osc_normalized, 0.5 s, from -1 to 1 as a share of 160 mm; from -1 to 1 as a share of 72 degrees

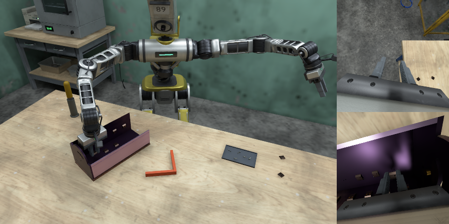R 558 -344 55, -10 -10 -99, 67 -74 0, 19. L 451 694 261, 37 44 -82, 76 -65 0, 39. Base. Camera 1364 -76 824, -82 6 -58, 7 100 1

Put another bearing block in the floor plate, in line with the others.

[-0.003, -0.005, -0.034, 0.000, 0.000, 0.000, 0.99, 0.000, 0.000, 0.000, 0.000, 0.000, 0.000, 0.29, 0.000, 0.000, 0.000]
